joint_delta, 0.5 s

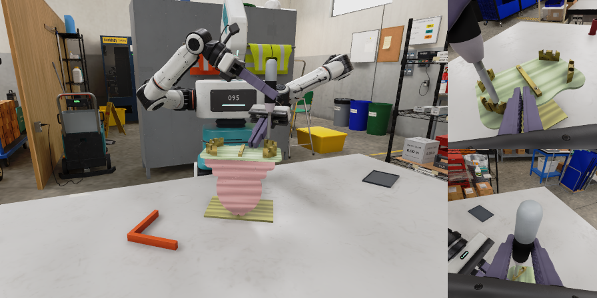R joints 96 17 -56 68 -77 73 -22, 580 62 343, 21 80 -56, 97 -26 -1, 32. L joints 125 35 -121 117 -136 34 83, 568 13 195, 72 -50 -49, -57 -82 0, 5. Torso joints 211. Base. Camera 1388 -146 409, -96 8 -27, 8 100 0

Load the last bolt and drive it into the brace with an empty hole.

R497501500500501499498468 L499497495498508498497503 B500500500
